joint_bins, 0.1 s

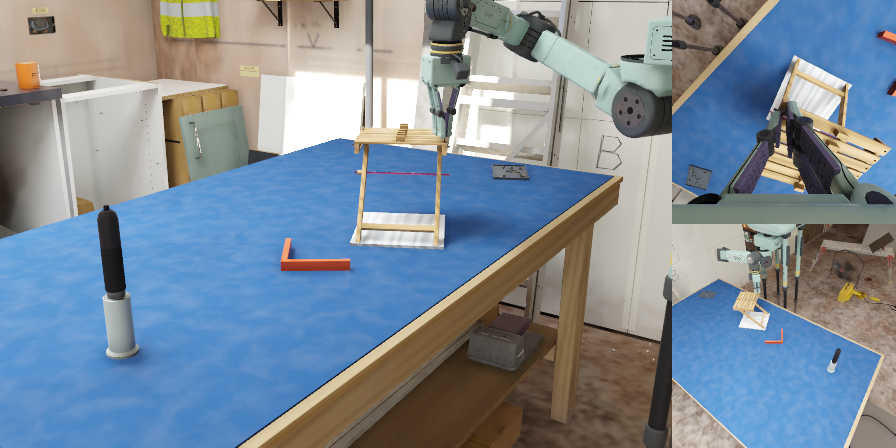R joints 29 107 -69 113 -67 103 -51, 574 209 234, 2 -2 -100, 63 78 -1, 5. Torso joints 617. Base. Camera -122 1554 529, 56 -77 -32, -81 -58 -1

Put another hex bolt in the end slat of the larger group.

128 128 128 128 128 128 128 0 128 128 128 128
